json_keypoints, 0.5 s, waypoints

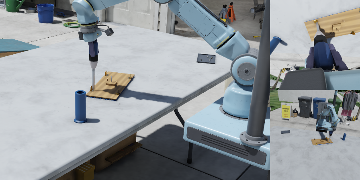R 641 178 177, -15 -7 -99, 38 -92 0, 33. Base. Camera -467 1405 680, 55 -75 -37, -80 -60 4
{"arm": {"points": [658.8, 185.8, 295.3, 630.4, 202.3, 176.8, 650.6, 153.1, 177.1]}, "base": [0.0, 0.0, 0.000]}

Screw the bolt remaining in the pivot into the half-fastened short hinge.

{"arm": {"points": [660.7, 185.9, 294.7, 638.1, 187.0, 176.4, 645.7, 168.4, 176.5]}, "base": [0.0, 0.2, 0.000]}
